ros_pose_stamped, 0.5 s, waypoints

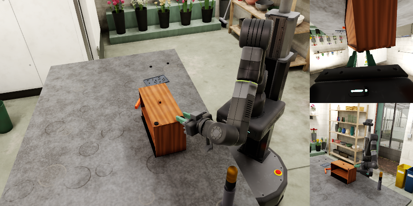R 514 -79 193, -18 -95 -26, 98 -19 0, 28. Base. Camera 1143 447 867, -55 -60 -59, -69 72 -8
pose: {position: {x: 0.5141, y: -0.0792, z: 0.1928}, orientation: {x: 0.611, y: 0.504, z: -0.470, w: 0.389}}
gripper: {position: 0.0276}
base: {forward: 0.0000, left: 0.0000, turn_left: 0.000}

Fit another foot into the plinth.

pose: {position: {x: 0.5147, y: -0.0715, z: 0.2099}, orientation: {x: 0.613, y: 0.505, z: -0.468, w: 0.387}}
